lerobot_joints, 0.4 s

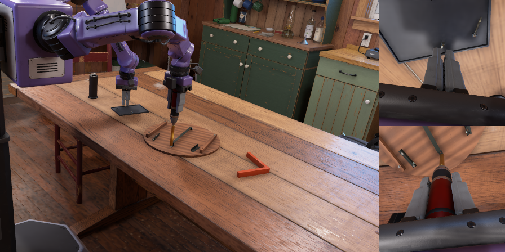R joints 131 59 35 114 -56 -79 -124, 456 -299 171, 1 -1 -100, 16 -99 1, 31. L joints 111 6 25 87 -46 -44 125, 523 147 28, 5 9 -99, -87 50 0, 6. Torso joints 762. Base. Camera -372 -1288 639, 62 68 -38, 76 -63 12
{"right_j1.pos": 131.3, "right_j2.pos": 59.1, "right_j3.pos": 35.2, "right_j4.pos": 114.2, "right_j5.pos": -56.0, "right_j6.pos": -78.9, "right_j7.pos": -123.7, "right_grip.pos": 33, "left_j1.pos": 110.9, "left_j2.pos": 6.1, "left_j3.pos": 25.2, "left_j4.pos": 87.3, "left_j5.pos": -45.5, "left_j6.pos": -43.8, "left_j7.pos": 124.5, "left_grip.pos": 7, "t1.pos": 762.0, "forward.pos": 0.0, "left.pos": 0.0, "turn_left.pos": 0.0}

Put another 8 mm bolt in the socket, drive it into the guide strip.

{"right_j1.pos": 130.9, "right_j2.pos": 59.2, "right_j3.pos": 35.3, "right_j4.pos": 114.0, "right_j5.pos": -56.0, "right_j6.pos": -78.4, "right_j7.pos": -124.1, "right_grip.pos": 0, "left_j1.pos": 110.8, "left_j2.pos": 6.1, "left_j3.pos": 25.3, "left_j4.pos": 87.1, "left_j5.pos": -45.5, "left_j6.pos": -43.9, "left_j7.pos": 124.5, "left_grip.pos": 9, "t1.pos": 761.8, "forward.pos": 0.0, "left.pos": 0.0, "turn_left.pos": 0.0}
